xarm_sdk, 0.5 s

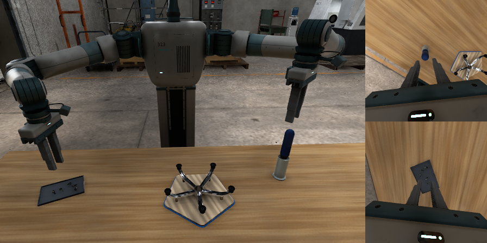R 579 -406 128, 0 0 -100, 99 -12 0, 28. L 532 399 264, 0 0 -100, 71 -71 0, 40. Camera 1173 22 586, -89 1 -46, 2 100 -1
right.set_servo_cartesian([579.3, -406.4, 128.4, 180.0, -0.1, 83.0])
right.set_gripper_position(187)
left.set_servo_cartesian([532.2, 398.6, 263.9, 179.8, 0.0, 45.0])
left.set_gripper_position(268)

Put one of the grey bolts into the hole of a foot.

right.set_servo_cartesian([579.6, -411.5, 122.7, 180.1, -0.1, 41.2])
left.set_servo_cartesian([532.8, 404.6, 264.0, 180.0, -0.2, 45.0])
